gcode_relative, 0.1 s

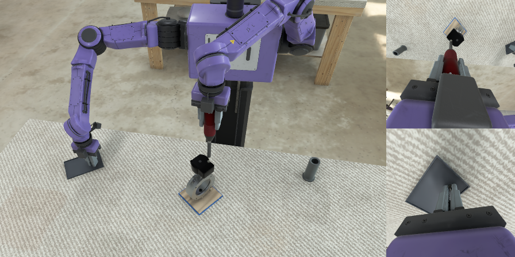R 413 -535 20, 0 0 -100, 10 100 0, 8. L 508 -50 387, -1 -1 -100, -17 -99 1, 35. Camera 1136 -5 1008, -69 -10 -72, -12 99 -3

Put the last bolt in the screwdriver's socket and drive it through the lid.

T1 G91 G1 X-0.8 Y-1.4 Z0.1 A0.0 B0.0 C0.0 S6.2
T2 G91 G1 X0.0 Y0.0 Z0.0 A0.0 B0.0 C0.0 S0.0
